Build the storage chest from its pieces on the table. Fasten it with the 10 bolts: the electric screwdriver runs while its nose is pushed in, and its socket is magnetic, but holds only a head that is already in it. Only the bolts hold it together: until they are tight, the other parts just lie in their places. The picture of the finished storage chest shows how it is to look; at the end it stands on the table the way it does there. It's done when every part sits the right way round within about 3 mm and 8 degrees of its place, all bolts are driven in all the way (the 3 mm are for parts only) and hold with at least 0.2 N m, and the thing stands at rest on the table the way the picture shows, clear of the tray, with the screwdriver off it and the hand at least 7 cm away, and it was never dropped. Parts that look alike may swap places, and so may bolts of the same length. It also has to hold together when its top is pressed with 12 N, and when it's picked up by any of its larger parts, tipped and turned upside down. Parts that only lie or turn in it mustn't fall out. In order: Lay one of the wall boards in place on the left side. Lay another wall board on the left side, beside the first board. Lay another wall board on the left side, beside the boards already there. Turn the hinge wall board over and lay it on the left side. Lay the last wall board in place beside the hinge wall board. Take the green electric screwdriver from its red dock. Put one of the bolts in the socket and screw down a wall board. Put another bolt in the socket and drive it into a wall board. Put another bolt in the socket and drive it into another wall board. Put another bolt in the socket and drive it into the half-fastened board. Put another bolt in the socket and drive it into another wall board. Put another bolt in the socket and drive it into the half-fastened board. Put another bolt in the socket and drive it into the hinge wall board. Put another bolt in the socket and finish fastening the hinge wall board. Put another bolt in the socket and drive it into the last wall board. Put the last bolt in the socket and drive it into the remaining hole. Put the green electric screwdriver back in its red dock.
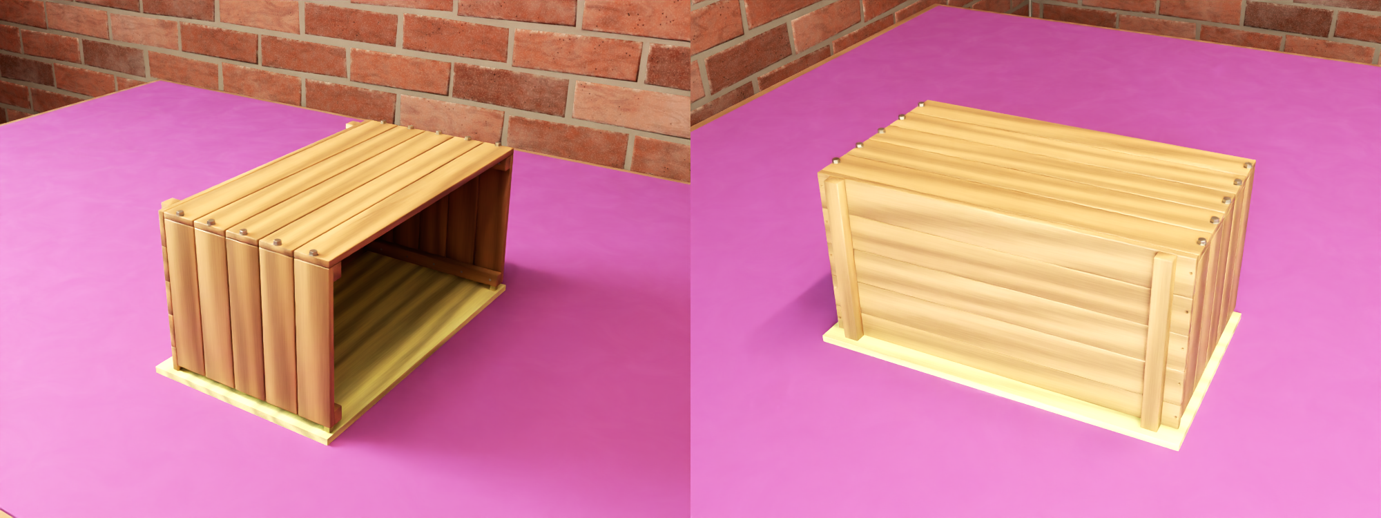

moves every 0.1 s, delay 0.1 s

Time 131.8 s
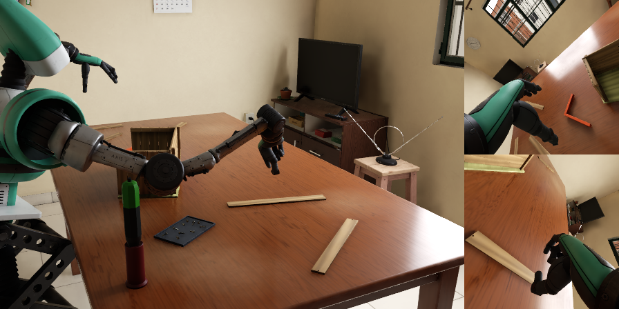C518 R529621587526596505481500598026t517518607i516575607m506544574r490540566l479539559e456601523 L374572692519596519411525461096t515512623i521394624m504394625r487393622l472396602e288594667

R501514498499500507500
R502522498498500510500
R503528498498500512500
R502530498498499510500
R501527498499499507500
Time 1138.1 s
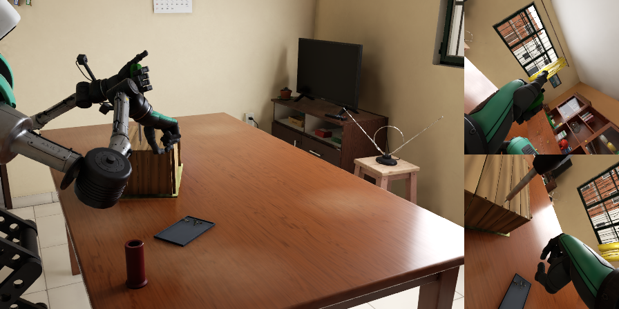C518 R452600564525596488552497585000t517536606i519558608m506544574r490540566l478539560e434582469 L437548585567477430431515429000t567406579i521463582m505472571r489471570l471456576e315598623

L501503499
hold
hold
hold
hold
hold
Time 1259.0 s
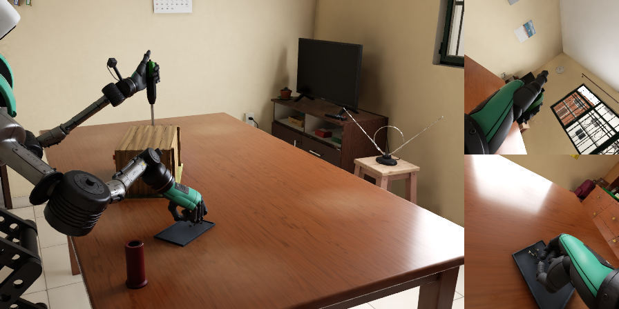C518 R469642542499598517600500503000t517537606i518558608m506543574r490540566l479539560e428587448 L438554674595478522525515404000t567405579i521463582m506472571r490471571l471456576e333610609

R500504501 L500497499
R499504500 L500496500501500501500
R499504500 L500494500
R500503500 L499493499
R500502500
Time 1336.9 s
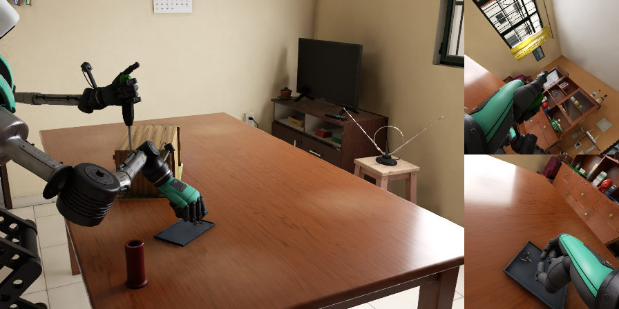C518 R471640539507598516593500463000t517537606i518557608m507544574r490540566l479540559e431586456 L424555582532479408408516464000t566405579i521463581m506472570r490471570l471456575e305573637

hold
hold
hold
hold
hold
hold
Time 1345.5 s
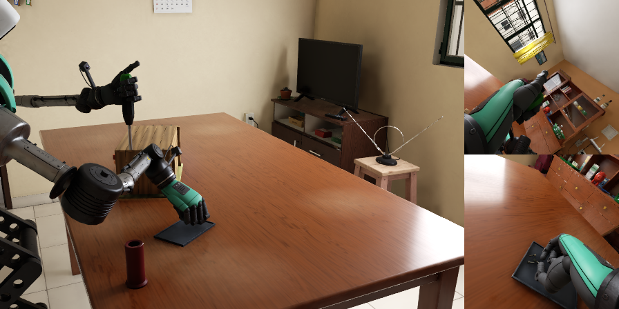C518 R472644543508598515588500453000t517537606i518557608m507544574r490540566l479540559e430589463 L425554583537478410410515459000t567405579i521463582m506472570r490471570l471456576e304576635

R500504500 L500497500
R500503499 L500496500
R500503500 L499495500
R500503500 L499494499
hold
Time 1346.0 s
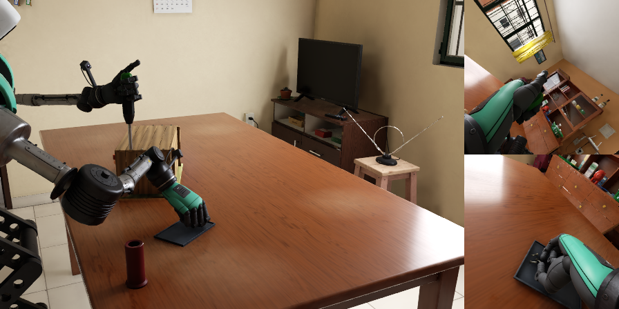C518 R472646544508598515588500452000t517537606i518557608m507544574r490540566l479540559e430590464 L425553583536477409409515460000t566405579i521463582m506472570r489471570l471456575e305574636

R500501500
hold
hold
Ri500501500
Rt500499500
Rt500499501
hold
hold
hold
Rt501499501
hold
Rt501498501
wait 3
Rt500499501
Rt499502501i500497501
Rt499504500i500495500
hold
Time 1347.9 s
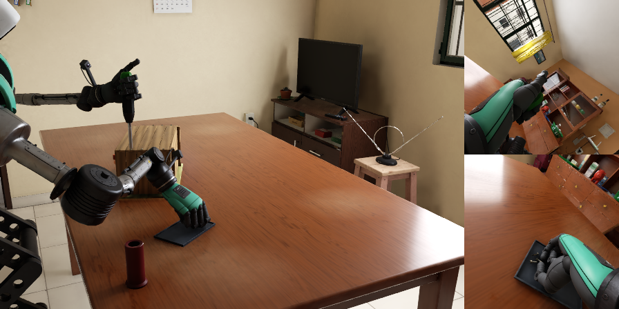C518 R472646544508598515588500452000t518537606i518557608m507544574r490540566l479540559e430590465 L425552583536477409409515460000t566405579i521463582m506472570r489471570l471456575e305574636

Rt500503500i501495500
Rt500503500
Rt500499500i500499500
Rt500501498i500498498m500500499r500501499l500500499
Rt501503497i501496497m500500497r500500497l500500497
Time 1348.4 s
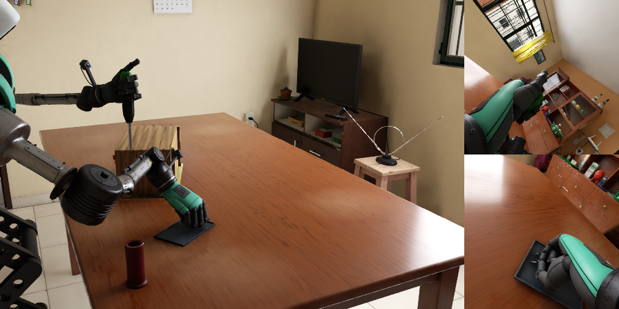C518 R473646544509598515588500452000t517540606i519553608m507544574r490540566l479540559e430590465 L425552583536477409409515460000t566405579i521463582m506472570r489471570l471456575e305574636

hold
Rt501504498m500500497r500500497
Rm500500497r500500497l501501498
Rm500500497l501501498
Rm500500497r500500497l500501498
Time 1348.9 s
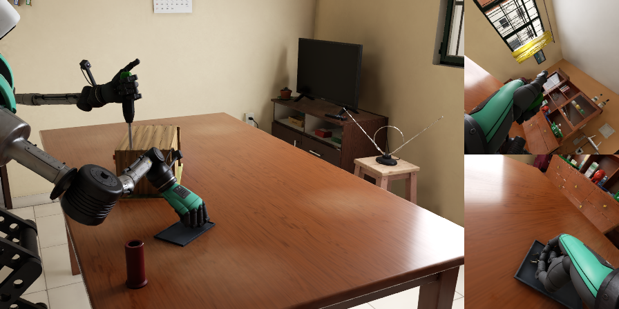C518 R472646544508598515588500452000t518539606i520552607m507544569r490540562l479540556e430590465 L425552583536477409409515460000t566405579i521463582m506472570r489471570l471456575e305574636

Rm500500497r500500497l500500498
Rm500500497l500500498
Rm500500497r500501497l500500498
Rm500500497l500501498
Rm500501498
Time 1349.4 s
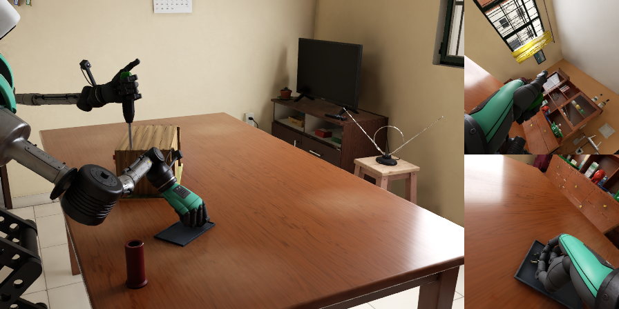C518 R472646544508598515588500452000t518539606i520552607m507544565r490541558l479541552e430590465 L425552583536477409409515460000t566405579i521463582m506472570r489471570l471456575e305574636

Rr500501499l500501499
hold
Rr499502499
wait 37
Rt501504499
L500498500
L500495500
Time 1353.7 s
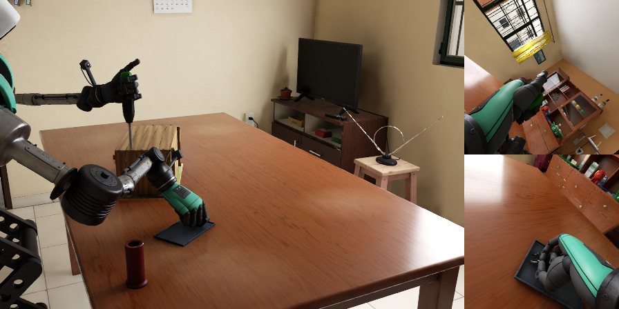C518 R472646544508598515588500452000t518540606i520552608m507545563r490543556l478542551e430590465 L425552583536477409409515460000t566405579i521463582m506472570r489471570l471456575e305574636

R500497499 L501492499
R500490499e504494499 L501488498
R499481500500498500500 L502486498
R496474502501492501500 L505483497501498501500
R493474503501486502500i500496497 L509483495501497500500
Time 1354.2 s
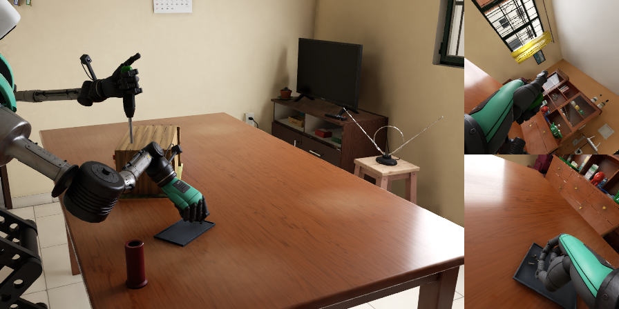C518 R472641544508598516589500454000t518540606i520553608m507545563r490543556l478542551e431588464 L426547582536477409410515460000t566405579i521463582m506472570r489471570l471456575e306573637

R492478503502482502500 L513485491500496500500
R491483503502481503500 L517487489500495500500
R491484504503481503500 L519488487501494501500
R491483505505481502500e501489480 L520488487501494500500
R492479506509483502500 L520488487501494500500
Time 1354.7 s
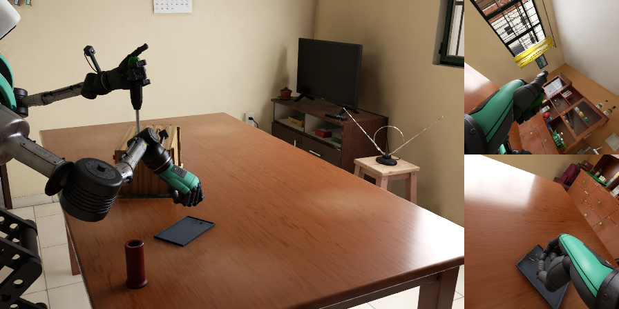C518 R467631546498598520599505484000t518540606i519553608m507545563r490543556l478542551e432583455 L435540577543477413413515453000t566405579i521463582m506472570r489471570l471456575e316579636

R493476506513486502500 L520488487501494500500
R496476506517490501500 L519488486501494501500
R498477506519494501500 L518488486501494501500
R500478505520497501500 L518489486500494501500
R501479505521500501500 L518489486500494500500
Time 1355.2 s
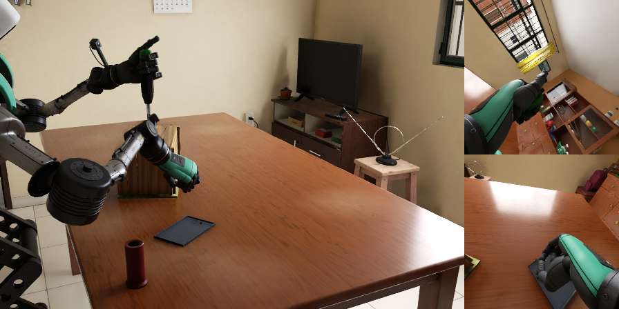C518 R465619550490589544600508506000t518540606i519553608m507545563r490543556l478542551e431580444 L445535571551478417418515445000t566405579i521463582m506472570r489471570l471456575e332588631

R501481505521501501500e492499482 L519490487501495500500
R501482505520502500500 L519490487501495500500
R502483505520503500500t500504498 L519489489500494501500
R502484505520504500500 L519488489500494501500
R502485504520505499500 L520489488501494500500
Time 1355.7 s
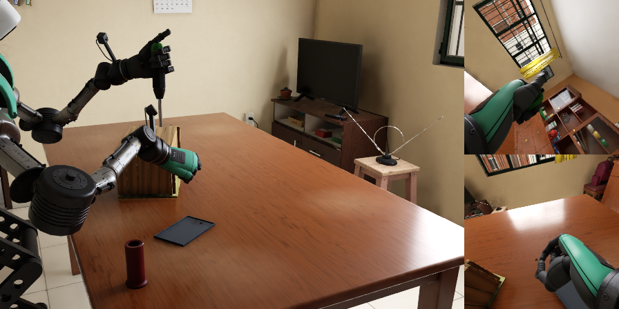C518 R466609554492568573600506505000t518540606i519553608m507545563r490543556l478542551e426580435 L456530565559477423424515437000t566405579i521463582m506472570r489471570l471456575e348594622

R501486504520506499500 L520489487501494500500e527501480
R502488503519506498500 L519489486501494500500
R502489503519506498500 L519488486500494501500
R502492504519507497500 L520489486500494501500
R503493504519508497500 L520488486500494500500e525495479
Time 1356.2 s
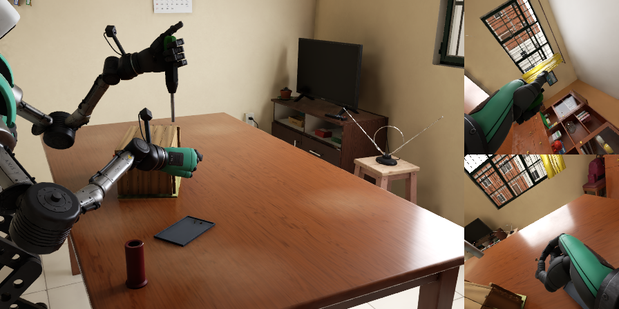C518 R467601557502539592600503497000t518540606i519552608m507545563r490543556l478542551e419587432 L467524558566477429430515430000t566405579i521463582m506472570r489471570l471456575e362595611

R504494504518509496500 L519488486501495500500
R505495504518509496500t500503498e470537518 L518488487501495501500e522487487
R505496504518510496500 L517488488501495501500e520485491
R505496504518510496500e452545536 L515489490500495500500e517487490
R504496504517511495500e438547550 L512491492500496500500
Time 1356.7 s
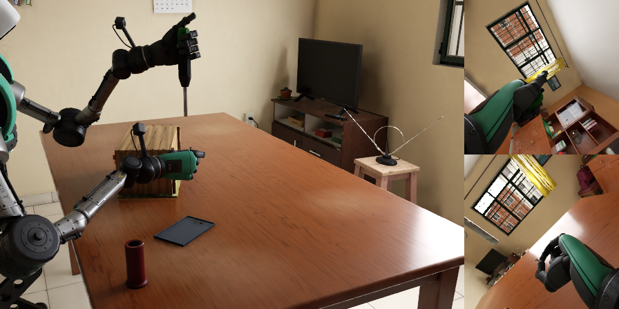C518 R471597559518508598598500482000t518540606i519552607m507545563r490543556l478542551e405605439 L477519552572478435437516424000t566405579i521463582m506472570r489471570l471456575e374591602

R504497503516511496500e433540559 L509494494500497501500
R503498502514510497500 L506495496
R503499502510507498500 L504497498501498500500
R501499501506504499500 L501498499501499500500
hold
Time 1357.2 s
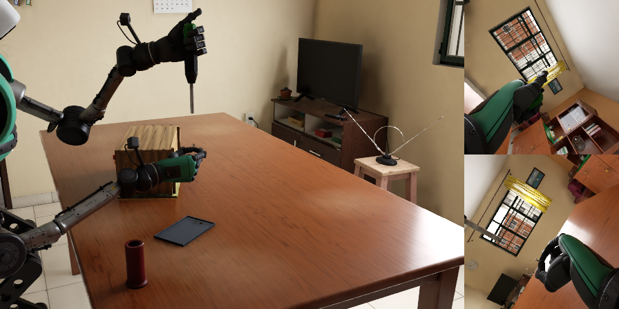C518 R473595560532484594595500468000t518540606i519552607m507545563r490543556l478542551e378621464 L481517550575477438440516421000t566405579i521463582m506472570r489471570l471456575e379588597

L499498499500500501500
hold
R500500500
L500499500
hold
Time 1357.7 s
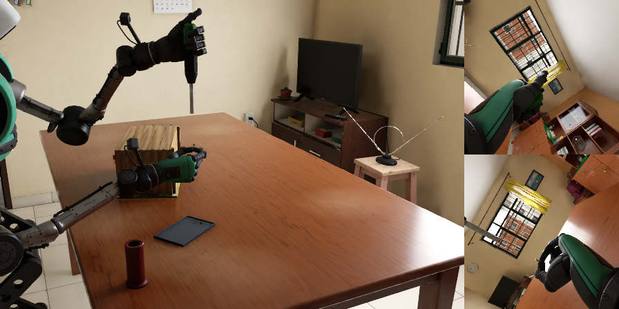C518 R473595560533483593594500467000t518540606i519552607m507545563r490543556l478542551e375622467 L481517550575477438440515421000t566405579i521463582m506472570r489471570l471456575e379588597

hold
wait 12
Rt499503499
hold
hold
Rt500503498
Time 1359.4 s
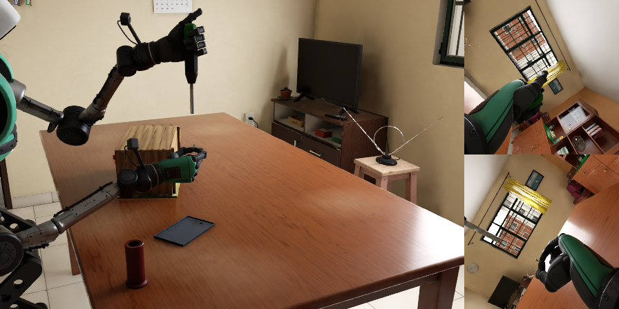C518 R473595560533483593594500467000t517540606i519552608m507545563r490543556l478542551e375622467 L481517550575477438440515421000t566405579i521463582m506472570r489471570l471456575e379588597

hold
hold
hold
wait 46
L498502499501503500500
L497508497501509500500
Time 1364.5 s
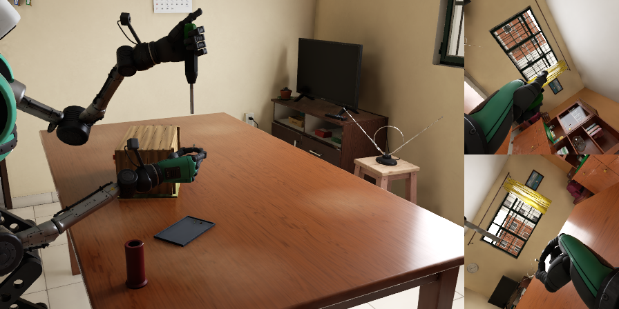C518 R473595560533483593594501467000t517540606i519552607m507545563r490543556l478542551e375622467 L481517550575477438440515422000t566405579i521463582m506472570r489471570l471456575e379588597

L496513497501514500500
L496515498501518500500e486494529
L496519498501519501500
L495522497501520501500
L496525498501516500500
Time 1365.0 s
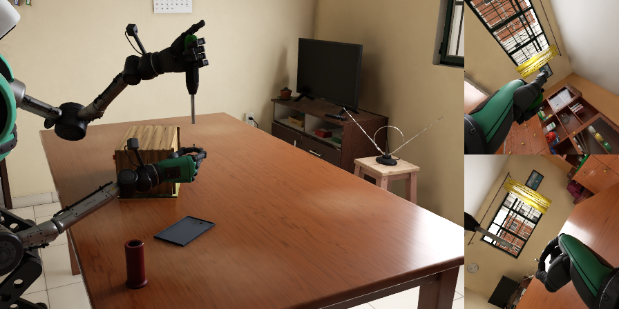C518 R473595560533483593594500467000t517540606i519552607m507545563r490543556l478542551e375621467 L479525547556478420421515441000t566405579i521463582m506472570r489471570l471456575e374587607

L497526500500510500500
L498523499
L499517499
L499509499
R499498500 L499503500501501500500
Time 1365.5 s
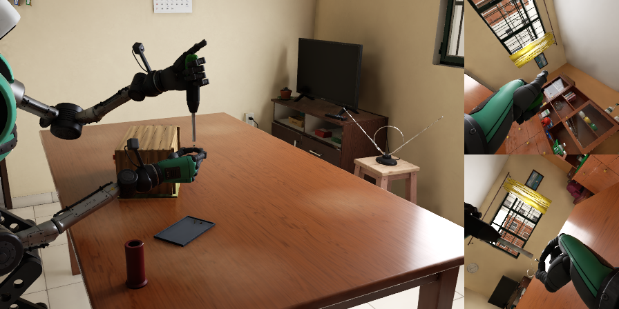C518 R473595560533483593594501467000t517540606i519552607m507545563r490543556l478542551e375621467 L478537547545477414414515451000t566405579i521463582m506472570r489471570l471456575e368588612

hold
hold
hold
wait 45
Rt501503499
hold
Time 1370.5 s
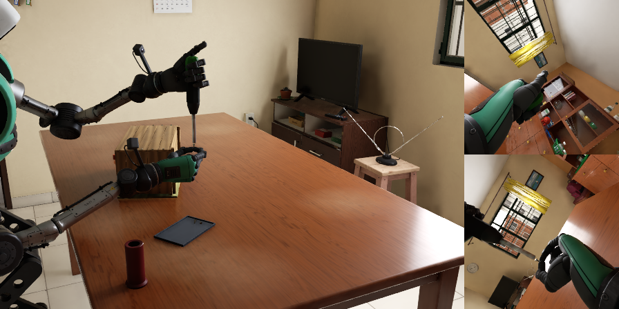C518 R473595560533483593594500467000t517540606i519552607m507545563r490543556l478542551e375621467 L478537547544477413414516452000t566405579i521463582m506472570r489471570l471456575e368588613

L500499499501498500500e500502498
L500500500501495500500
L500500501501495500500
hold
hold
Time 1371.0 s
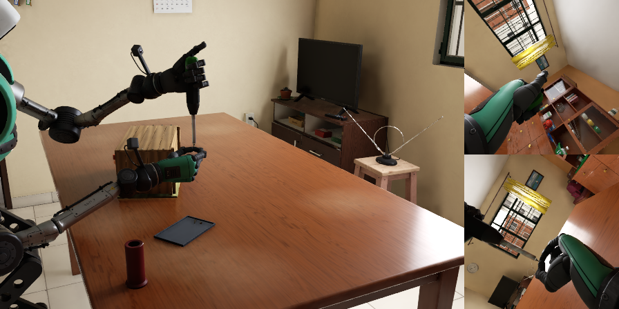C518 R473595560533483593594501467000t518540606i519552607m507545563r490543556l478542551e375621467 L478538547548477416416516448000t566405579i521463582m506472570r489471570l471456575e368591610

hold
hold
hold
L499499499
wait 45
L498501499
L498503499
L499503500501499501500
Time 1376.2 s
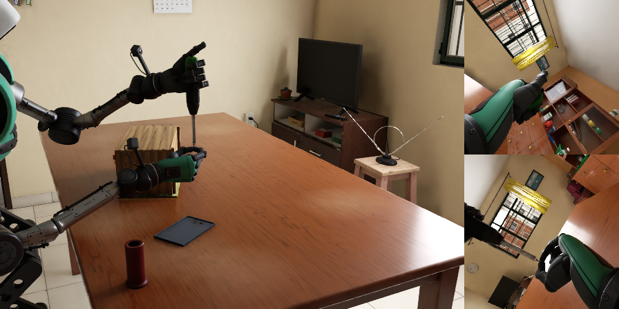C518 R473595560533483593594500467000t518540606i519552607m507545563r490543556l478542551e375621467 L478538547549477416417516447000t566405579i521463582m506472570r489471570l471456575e367592610

Rt500503498 L501500501500496501500
L501500500500494500500e500509490
L500500499501495500500
L499500498501499500500
L497499498500503501500
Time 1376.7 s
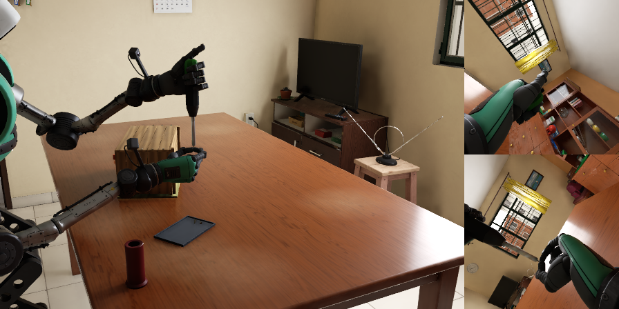C518 R473595560533483593594501467000t517540606i519552607m507545563r490543556l478542551e375622467 L478539547554477419420516442000t566405579i521463582m506472570r489471570l471456575e367595606

L497500498500508501500
L497499499500511500500
L498499501500510501500r500499496
L498499502500506501500
L499499500501501500500
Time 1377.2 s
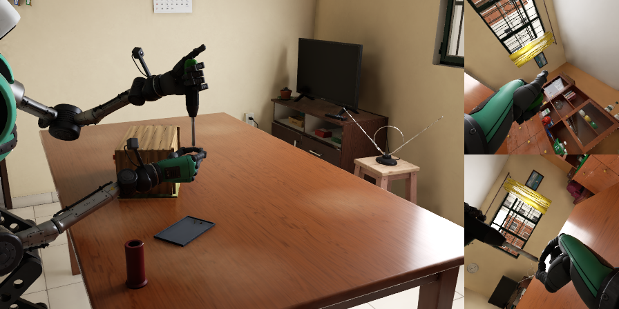C518 R473595560533483593594500467000t517540606i519552607m507545563r490543556l478542551e375622467 L477539547543477413413516453000t566405579i521463582m505472570r489471570l471456575e367588614

L499499499501497500500
L500499498501495500500
L500499499500494500500
L501499499
L501499500
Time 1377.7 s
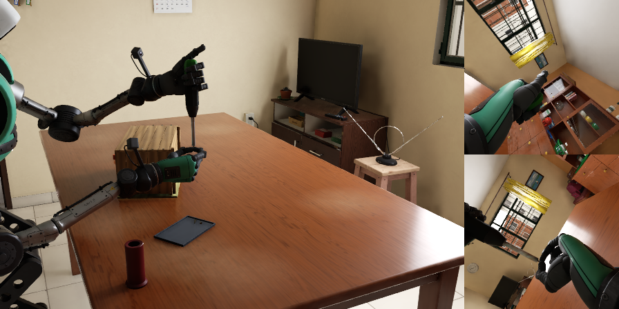C518 R473595560533483593594500467000t517540606i519552607m507545563r490543556l478542551e375622467 L477539547547478414415516450000t566405579i521463582m505472570r489471570l471456575e367591611

L500497500
L500495500
hold
hold
hold
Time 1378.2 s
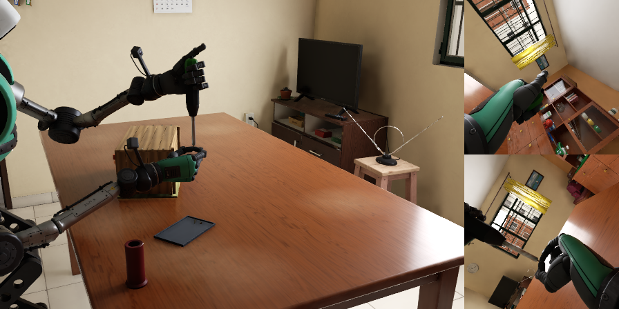C518 R473595560532483593594500467000t518539606i519552607m507545563r490543556l478542551e375621467 L478539547548477415416516449000t566405579i521463582m505472570r489471570l471456575e367591610

hold
hold
L499498499
hold
hold
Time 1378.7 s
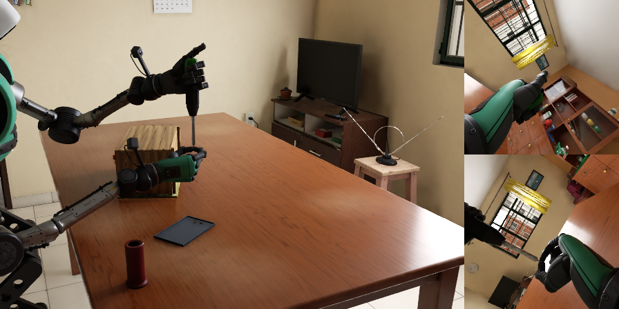C518 R473595560533483593594500467000t518539606i519552607m507545563r490543556l478542551e375621467 L477538547548477415416516448000t566405579i521463582m505472570r489471570l471456575e367591610

hold
R500500500
hold
hold
hold
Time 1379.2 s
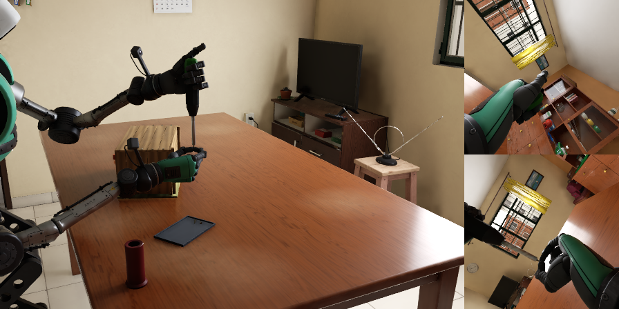C518 R473595560533483593594501467000t518539606i519552607m507545563r490543556l478542551e375621467 L477538547548477415416516449000t566405579i521463582m505472570r489471570l471456575e367591610

hold
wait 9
R499500500t500502499i501498499
Rt500501500i500499500
Rt500499500i500501500
Rt500498500i499502500
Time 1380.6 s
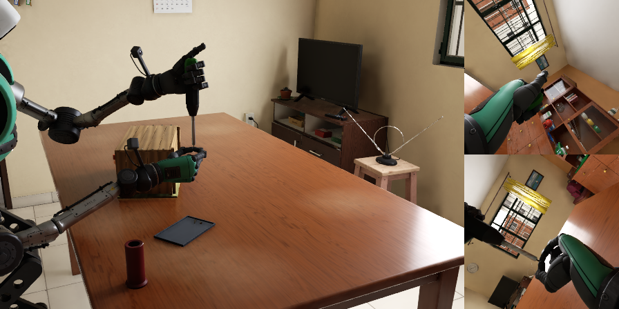C518 R473595560533483593594501467000t518539606i519552607m507545563r490543556l478542551e375622467 L477538547548477415416516449000t566405579i521463582m505472570r489471570l471456575e367591610

Rt500497500i500503500
Rt500498500
Rt500499500
Ri499502500m500499505r500500503l501498502
R499500498i499502500m500498507r500499504l500499502 L499495500
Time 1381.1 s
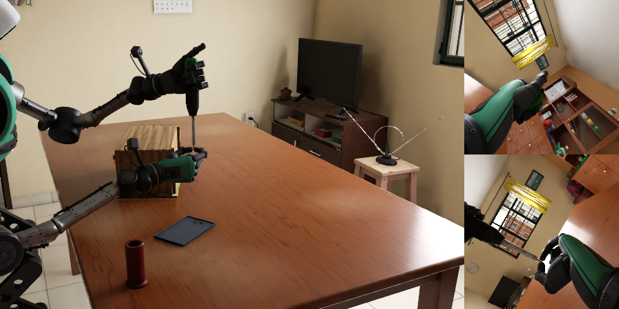C518 R473595560533483593594501467000t518537606i519555608m507545563r490543556l478542551e375622467 L477538547548477415416516449000t566405579i521463582m505472570r489471570l471456575e367591610

R498502494m500498508r500498507l501498506 L499488499
R497504491499500500500m499500505r500499504l500499504 L497484505501498500500
R496504490497498501500m499501504r500501503 L491486518501494500500
R497500495495497504500m500500502r500500502l500500502 L486492534501490501500
R499496504492496507500m500500502 L482497543501487501500e475512512
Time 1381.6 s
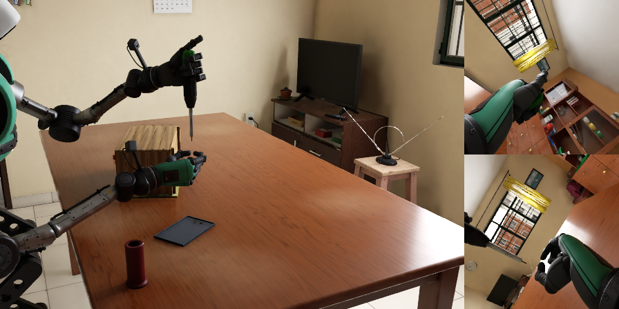C518 R472597557531486594595501468000t518537606i518558608m506543572r490542563l478540557e375621463 L475533552552477418419516444000t566405579i521463582m505472570r489471570l471456575e367590612

R501492512490495508500t500500501 L480501548500486500500e471514511
R503492515489494509500m500501501r500500502l500500502 L478503549500486500500
R503492515489494509500 L478504547500486500500
R502491515488494508500r500499501e547475493 L478503546501486500500e471512505
R502490515488494508500r500499501 L479503546501486500500e472509505
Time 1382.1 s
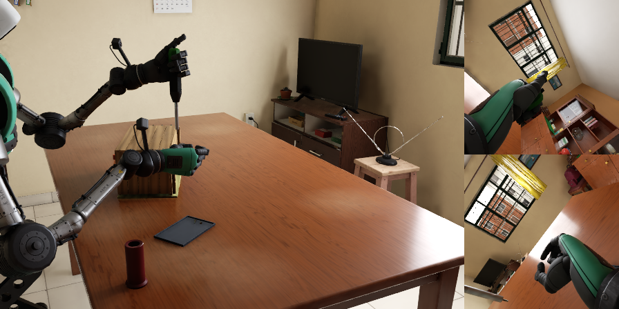C518 R473594563524507597596511476000t518537607i518558608m506544574r490541566l478539559e399613451 L466535577571478433435515426000t566405579i521463582m505472570r489471570l471456575e353597617

R503490516489494509500 L480502547500485500500e473507505
R503491516489494509500 L481503547500485500500
R503491516489494509500 L482503547500486500500e477506502
R503491516489494509500 L483502547500486500500e479505502
R503491517489493509500 L482501547500485500500
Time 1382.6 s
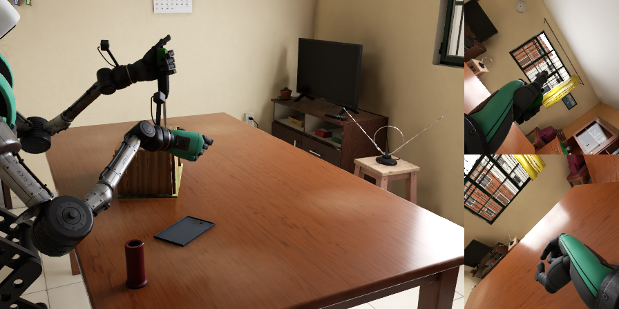C518 R474591572511528595596522483000t518537607i518558608m506544574r490540566l478539560e417601454 L456536602586477453456516412000t566405579i521463582m505472570r489471570l471456575e339601618

R503491517489494509500 L481502547500485500500e482504500
R503491517489494508500 L482503547500485500500
R503491516489494508500 L482504547500485500500e485503499
R503490516489494509500 L482504547500485500500
R503491516489494509500 L481504547500486500500
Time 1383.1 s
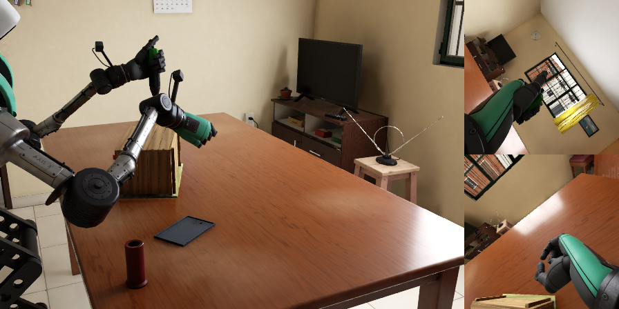C518 R475587580495547588593533488000t518537607i518558608m506544574r490540566l478539560e428592465 L447538628595477477481515403000t566405579i521463582m505472570r489471570l471456575e330604618

R503491516489494508500 L482503548500486501500e491502498
R503491516489495508500 L482502549500485501500e493501500
R504490517489495508500 L482502549500485500500e496501499
R504491517489495509500 L482503548500485500500
R504491516489494509500 L483502547500485500500e502501499
